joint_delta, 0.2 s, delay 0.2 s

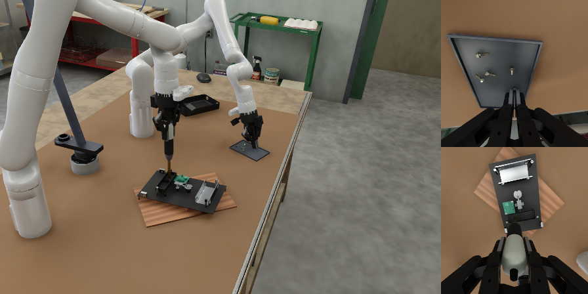R joints 43 22 -10 94 5 63 -63, 345 9 233, 2 1 -100, -14 -99 -1, 30. L joints -51 58 -57 113 83 34 142, 557 403 31, 33 -11 -94, 31 95 0, 2. Camera 830 -972 829, -25 82 -51, 94 33 6

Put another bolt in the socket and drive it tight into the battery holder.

R500499500500500500500490 L500500500500501500500498
